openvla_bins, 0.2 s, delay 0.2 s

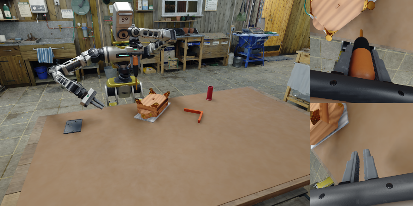R -340 22 1229, 77 57 28, -38 77 -51, 10. L -127 -246 1256, 1 91 43, -96 13 -25, 33. Base. Camera 1407, 0 -90 -44

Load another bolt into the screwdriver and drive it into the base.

102 143 109 152 148 180 34 157 120 142 128 128 128 1 128 128 128
